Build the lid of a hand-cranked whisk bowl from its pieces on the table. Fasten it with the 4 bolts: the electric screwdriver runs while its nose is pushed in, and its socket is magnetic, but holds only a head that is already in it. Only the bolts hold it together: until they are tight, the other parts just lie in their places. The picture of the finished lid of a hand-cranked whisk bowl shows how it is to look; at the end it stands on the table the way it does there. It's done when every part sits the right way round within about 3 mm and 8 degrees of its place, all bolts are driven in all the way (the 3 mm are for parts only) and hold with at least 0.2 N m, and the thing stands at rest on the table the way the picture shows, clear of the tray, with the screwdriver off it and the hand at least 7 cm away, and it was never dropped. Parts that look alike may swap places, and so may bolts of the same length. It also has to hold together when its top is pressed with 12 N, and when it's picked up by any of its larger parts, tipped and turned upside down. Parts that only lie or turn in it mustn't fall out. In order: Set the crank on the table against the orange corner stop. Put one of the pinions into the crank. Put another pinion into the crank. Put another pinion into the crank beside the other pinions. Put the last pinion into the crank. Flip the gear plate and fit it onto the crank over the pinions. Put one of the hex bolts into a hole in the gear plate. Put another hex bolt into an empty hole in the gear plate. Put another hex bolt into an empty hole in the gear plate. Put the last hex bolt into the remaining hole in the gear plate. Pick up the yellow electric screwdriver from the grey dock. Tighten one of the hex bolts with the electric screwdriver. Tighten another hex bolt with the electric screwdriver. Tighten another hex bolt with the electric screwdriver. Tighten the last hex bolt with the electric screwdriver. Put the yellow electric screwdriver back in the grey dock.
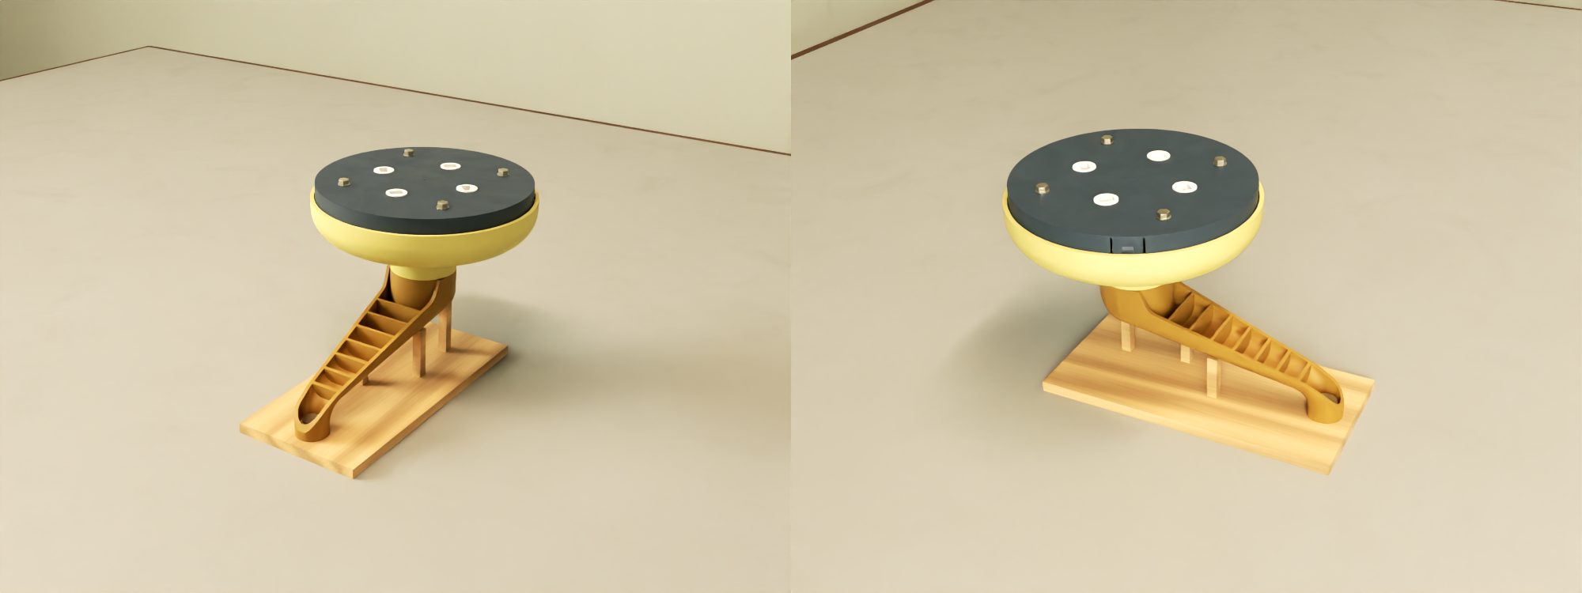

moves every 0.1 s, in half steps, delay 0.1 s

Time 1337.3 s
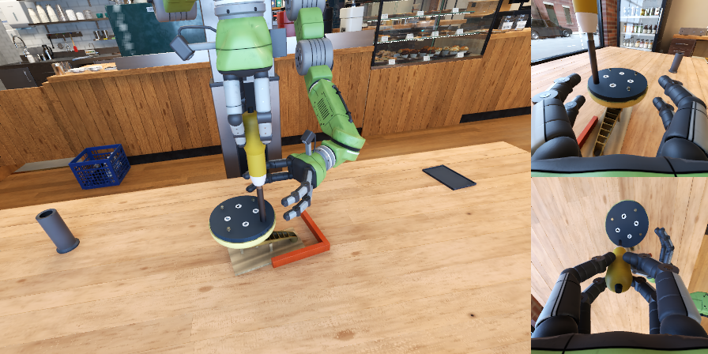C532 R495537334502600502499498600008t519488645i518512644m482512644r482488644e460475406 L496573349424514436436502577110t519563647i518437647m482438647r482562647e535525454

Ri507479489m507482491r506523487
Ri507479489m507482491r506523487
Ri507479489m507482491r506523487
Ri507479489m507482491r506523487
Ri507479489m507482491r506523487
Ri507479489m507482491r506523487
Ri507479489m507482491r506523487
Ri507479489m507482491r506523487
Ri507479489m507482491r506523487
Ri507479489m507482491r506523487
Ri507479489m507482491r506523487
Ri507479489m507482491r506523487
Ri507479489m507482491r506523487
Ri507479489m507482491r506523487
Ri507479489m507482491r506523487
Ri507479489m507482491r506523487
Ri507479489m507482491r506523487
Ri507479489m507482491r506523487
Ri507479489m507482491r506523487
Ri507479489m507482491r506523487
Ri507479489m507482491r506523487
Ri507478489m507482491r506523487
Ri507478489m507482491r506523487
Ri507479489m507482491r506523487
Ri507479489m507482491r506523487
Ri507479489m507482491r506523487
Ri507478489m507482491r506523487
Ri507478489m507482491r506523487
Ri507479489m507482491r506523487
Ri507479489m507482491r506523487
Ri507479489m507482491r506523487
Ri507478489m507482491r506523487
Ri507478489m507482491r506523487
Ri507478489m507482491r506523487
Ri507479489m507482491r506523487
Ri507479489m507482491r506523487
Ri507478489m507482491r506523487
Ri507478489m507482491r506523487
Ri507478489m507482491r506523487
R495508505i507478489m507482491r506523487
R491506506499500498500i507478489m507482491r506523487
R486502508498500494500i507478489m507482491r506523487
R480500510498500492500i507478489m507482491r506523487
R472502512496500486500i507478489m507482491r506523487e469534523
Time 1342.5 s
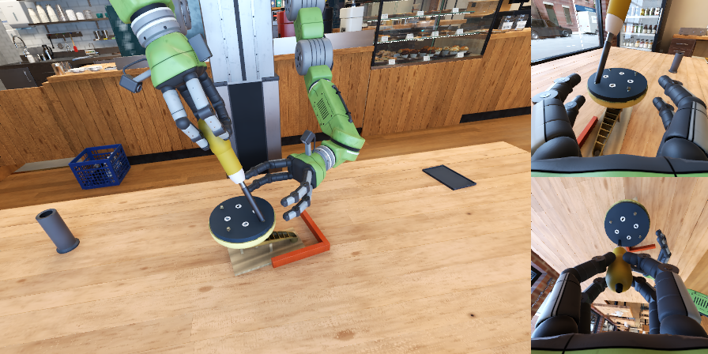C532 R478538341539591488501513599008t519488645i518512644m482512644r482488644e439492428 L496573349424514437436502577110t519563647i518437647m482438647r482562647e535525454

R506476509504500507500i507478488m507482491r507523487
R524472510508500521500i507478489m507482491r507523487
R544472515513500532500i507478488m507482491r507523487
R555476518514500538500i507478488m507482491r507523487
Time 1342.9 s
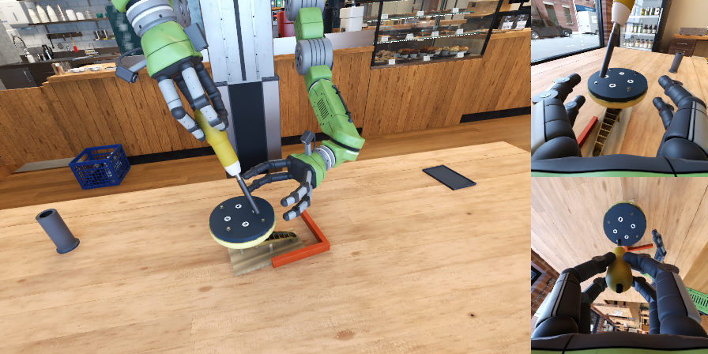C532 R480534343531595491500509600008t519488644i518512644m482512644r482488644e444487424 L496573349424514436436502577110t519563647i518437647m482438647r482562647e535525454

R554486523514500538500i507478489m507482491r507523488
R544496523513500532500i507478489m507482491r507523488
R531502521508500523500i507478489m507482491r507523488
R516500514504500514500i507478489m507482491r507522488
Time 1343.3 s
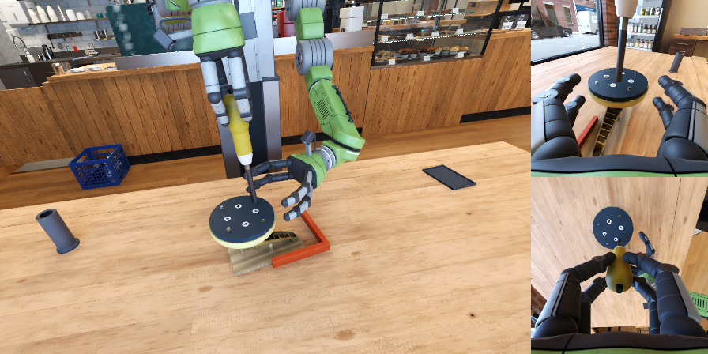C532 R489533347507600501499499600008t519488644i518512644m482512644r482488644e453480419 L496574349424514436436501577110t519563647i518437647m482438647r482562647e535525454

Ri507478489m507482491r507522488
Ri507478489m507482491r507522488
Ri507478489m507482491r507522488
R499498502i507478489m507482491r507522488
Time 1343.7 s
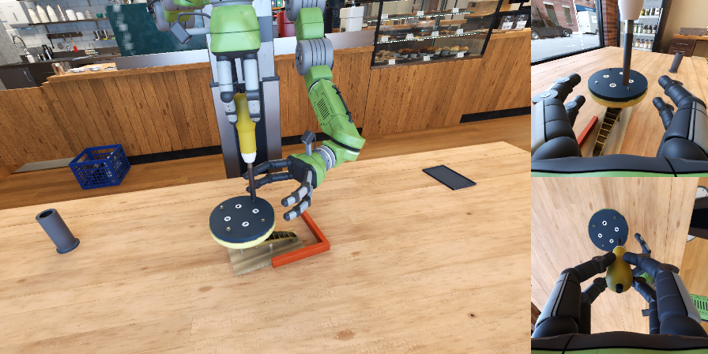C532 R491533348501600502499498600008t519488644i518512644m482512644r482488644e456479418 L496573349424514436436502577110t519563647i518437647m482438647r482562647e535525454

Ri507478489m507481491r507522488
Ri507478489m507481491r507522488
Ri507478489m507481491r507522488
Ri507478489m507481491r507522488
Ri507478489m507481491r507522488
Ri507478489m507481491r507522488
Ri507478489m507481491r507522488
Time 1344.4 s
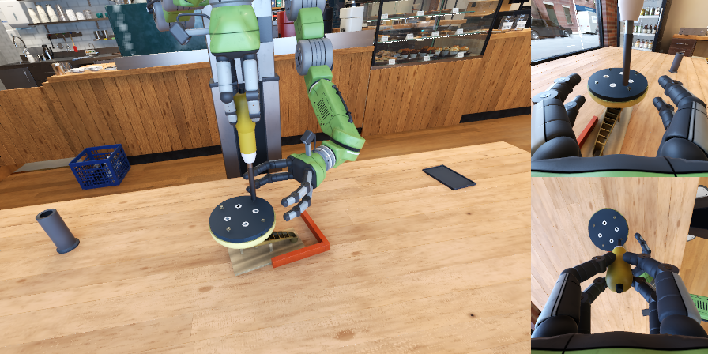C532 R491534348501600502499498600008t519488645i518512644m482512644r482488644e456479418 L496574349424514436436501577110t519563647i518437647m482438647r482562647e535525454

Ri507478489m507481491r507522488
Ri507478489m507481491r507522488
Ri507478489m507481491r507522488
Ri507478489m507481491r507522488
Ri507478489m507481491r507522488
Ri507478489m507481491r507522488
Ri507478489m507481491r507522488
Ri507478489m507481491r507522488
Rt498512495i507478489m507481491r507522488
Ri507478489m507481491r507522488
Ri507478489m507481491r507522488
Ri507478489m507481491r507522488
Ri507478489m507481491r507522488
Ri507478489m507481491r507522488
Ri507478489m507481491r507522488
Ri507478489m507481491r507522488
Ri507478489m507481491r507522488
Ri507478489m507481491r507522488
Ri507478488m507481491r507522488
Ri507478488m507481491r507522488
Ri507478488m507481491r507522488
Ri507478488m507481491r507522488
Ri507478488m507481491r507522488
Ri507478488m507481491r507522488
Ri507478488m507481491r507522488
Ri507478488m507481491r507522488
Ri507478488m507481491r507522488
Ri507478488m507481491r507522488
Ri507478488m507481491r507522488
Ri507478488m507481491r507522488
Ri507478488m507481491r507522488
Ri507478488m507481491r507522488
Ri507478488m507481491r507522488
Ri507478488m507481490r507522488
Ri507478488m507481490r507522488
Ri507478488m507481491r507522488
Ri507478488m507481491r507522488
Ri507478488m507481491r507522488
Ri507478488m507481490r507522488
Ri507478488m507481490r507522488
Rt498512494i507478488m507481490r507522488
Ri507478488m507481491r507522488
Ri507478488m507481490r507522488
Ri507478488m507481490r507522488
Ri507478488m507481490r507522488
Ri507478488m507481490r507522488
Ri507478488m507481490r507522488
Ri507478488m507481490r507522488
Ri507478488m507481490r507522488
Ri507478488m507481490r507522488
Ri507478488m507481490r507522488
Ri507478488m507481490r507522488
Ri507478488m507481490r507522488
Ri507478488m507481490r507522488
Ri507478488m507481490r507522488
Ri507478488m507481490r507522488
Ri507478488m507481490r507522488
Ri507478488m507481490r507522488
Ri507478488m507481490r507522488
Ri507478488m507481490r507522488
Ri507478488m507481490r507522488
Ri507478488m507481490r507522488
Ri507478488m507481490r507522488
Ri507478488m507481490r507522488
Ri507478488m507481490r507522488
Ri507478488m507481490r507522488
Ri507478488m507481490r507522488
Ri507478488m507481490r507522488
Ri507478488m507481491r507522489
Ri507478488m507481491r507522489
Ri507478488m507481491r507522489
Ri507478488m507481490r507522488
Ri507478488m507481490r507522488
Ri507478488m507481490r507522488
Ri507478488m507481490r507522488
Ri507478488m507481491r507521489
Ri507478488m507481491r507521489
Ri507478488m507481490r507522488
Ri507478488m507481490r507522488
Ri507478488m507481490r507521488
Ri507478488m507481491r507521489
Ri507478488m507481491r507521489
Ri507478488m507481491r507521489
Ri507478488m507481491r507521489
Ri507478488m507481491r507521489
Ri507478488m507481491r507521489
Ri507478488m507481491r507521489
Ri507478488m507481491r507521489
Ri507478488m507481490r507521489
Ri507478488m507481490r507521489
Ri507478488m507481490r507521489
Ri507478488m507481491r507521489
Ri507478488m507481491r507521489
Ri507478488m507481490r507521489
Ri507478488m507481490r507521489
Ri507478488m507481490r507521489
Ri507478488m507481490r507521489
Ri507478488m507481490r507521489
Ri507478488m507481490r507521489
Ri507478488m507481490r507521489
Ri507478488m507481490r507521489
Ri507478488m507481490r507521489
Ri507478488m507481490r507521489
Ri507478488m507481490r507521489
Ri507478488m507481490r507521489
Ri507478488m507481490r507521489
Ri507478488m507481490r507521489
Ri507478488m507481490r507521489
Ri507478488m507481490r507521489
Ri507478488m507481490r507521489
Ri507478488m507481490r507521489
Ri507478488m507481490r507521489
Ri507478488m507481490r507521489
Ri507478488m507481490r507521489
Ri507478488m507481490r507521489
Ri507478488m507481490r507521489
Ri507478488m507481490r507521489
Ri507478488m507481490r507521489
Ri507478488m507481490r507521489
Ri507478488m507481490r507521489
Ri507478488m507481490r507521489
Ri507478488m507481490r507521489
Ri507478488m507481490r507521489
Ri507478488m507481490r507521489
Ri507478488m507481490r507521489
Ri507478488m507481490r507521489
Ri507478488m507481490r507521489
Ri507478488m507481490r507521489
Ri507478488m507481490r507521489
Ri507478488m507481490r507521489
Ri507478488m507481490r507521489
Ri507478488m507481490r507521489
Ri507478488m507481490r507521489
Ri507478488m507481490r507521489
Ri507478488m507481490r507521489
Ri507478488m507481490r507521489
Ri507478488m507481490r507521489
Ri507478488m507481490r507521489
Ri507478488m507481490r507521489
Ri507478488m507481490r507521489
Ri507478488m507481490r507521489
Ri507478488m507480490r507521489
Ri507478488m507480490r507521489
Ri507478488m507480490r507521489
Ri507478488m507481490r507521489
Ri507478488m507481490r507521489
Ri507478488m507480490r507521489
Ri507478488m507480490r507521489
Ri507478488m507480490r507521489
Ri507478488m507480490r507521489
Ri507478488m507480490r507521489
Ri507478488m507480490r507521489
Ri507478488m507480490r507521489
Ri507478488m507480490r507521490
Ri507478488m507480490r507521490
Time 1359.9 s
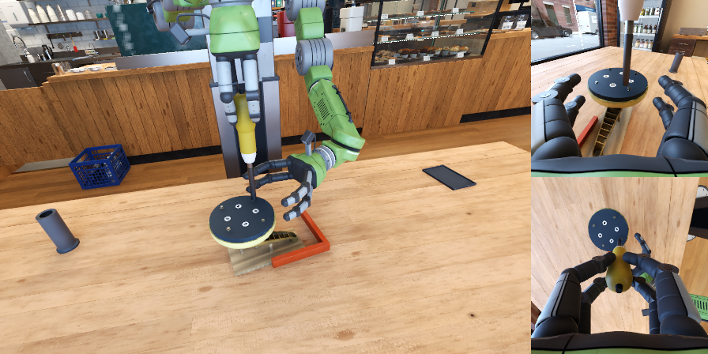C532 R491534348501600502499498600008t519488645i518512644m482511644r482488644e456479418 L496574349424514436436501577110t519563647i518437647m482438647r482562647e535525454

Ri507478488m507480490r507521489
Ri507478488m507481490r507521489
Ri507478488m507480490r507521489
Ri507478488m507480490r507521489
Ri507478488m507480490r507521489
Ri507478488m507480490r507521489
Ri507478488m507480490r507521489
Ri507478488m507480490r507521489
Ri507478488m507480490r507521489
Ri507478488m507480490r507521489
Ri507478488m507480490r507521489
R496498507t498512495i507478488m507480490r507521489
R493500512i507478488m507480490r507521489e497512503
R492500510501500498500i507478488m507480490r507521489
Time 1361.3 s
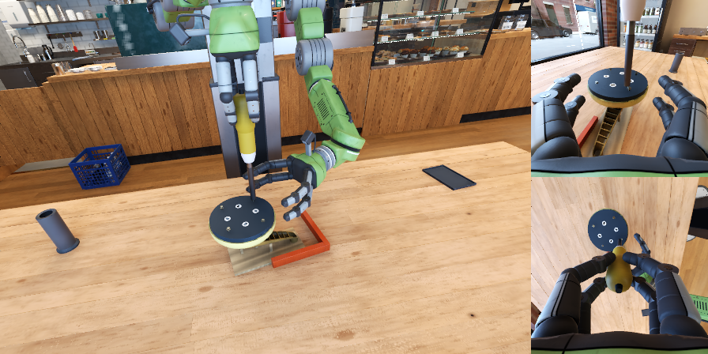C532 R490534349501600502499498600008t519488645i518512644m482511644r482488644e455480419 L496574349424514436436501577110t519563647i518437647m482438647r482562647e535525454

R496500507i507478488m507481490r507521489
R497500505500500500500i507478488m507481490r507521489
Ri507478488m507481490r507521489
Ri507478488m507480490r507521489
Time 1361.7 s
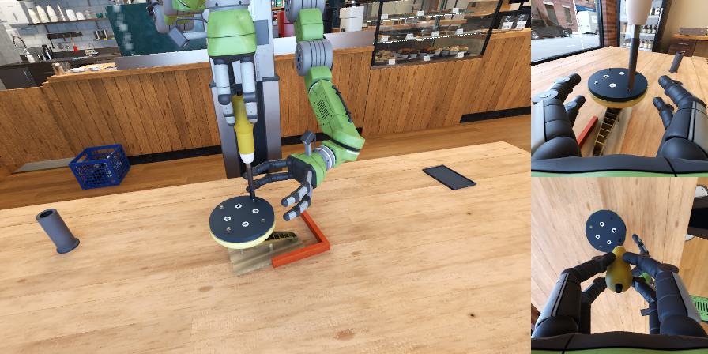C532 R490535350502600503499497600008t519488645i518512644m482511644r482488644e454481420 L496573349424514436436501577110t519563647i518437647m482438647r482562647e535525454

Ri507478488m507480490r507521489
Ri507478488m507481490r507521489
Ri507478488m507481490r507521489
Ri507478488m507480490r507521489
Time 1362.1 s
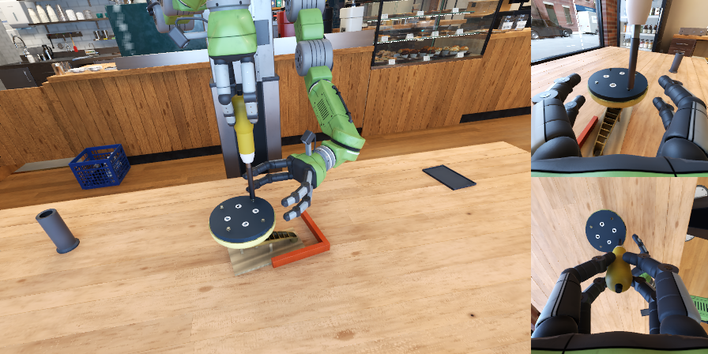C532 R490535350502600503499497600008t519488645i518512644m482511644r482488644e455481420 L496573349424514436436501577110t519563647i518437647m482438647r482562647e535525454

Ri507478488m507480490r507521489
Ri507478488m507480490r507521489
Ri507478488m507481490r507521489
Ri507478488m507481490r507521489
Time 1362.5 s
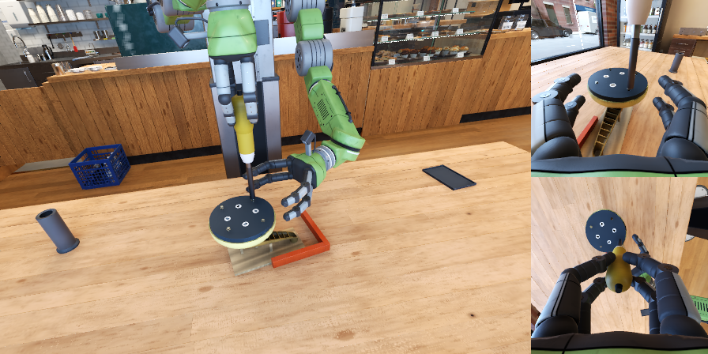C532 R490535350502600503499497600008t519488645i518512644m482511644r482488644e455481420 L496573349424514436436501577110t519563647i518437647m482438647r482562647e535525454

Ri507478488m507480490r507521489
Ri507478488m507480490r507521489
Ri507478488m507480490r507521489
Ri507478488m507481490r507521489
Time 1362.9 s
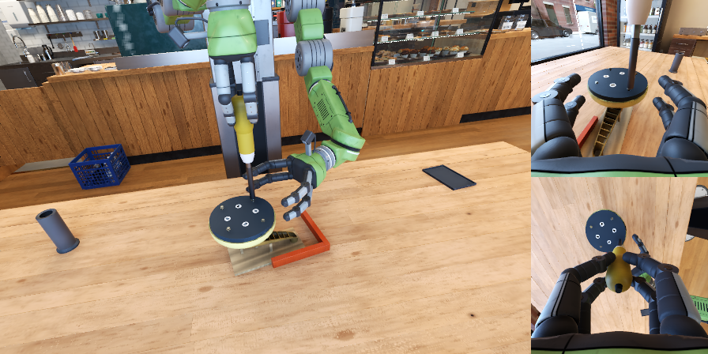C532 R490535350502600503499497600008t519488645i518512644m482511644r482488644e455481420 L496573349424514436436501577110t519563647i518437647m482438647r482562647e535525454

Ri507478488m507481490r507521489
Rt498512494i507478488m507480490r507521489
Ri507478488m507480490r507521489
R501500502i507478488m507480490r507521489
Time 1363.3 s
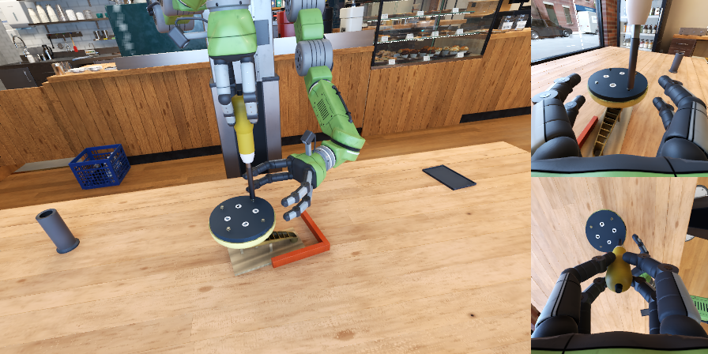C532 R490535350502600503499497600008t519488645i518512644m482511644r482488644e455481420 L496573349424514436436501577110t519563647i518437647m482438647r482562647e535525454

R501504502i507478488m507480490r507521489
R499506502i507478488m507481490r507521489
R499508502i507478488m507481490r507521489
R499508502i507478488m507481490r507521489
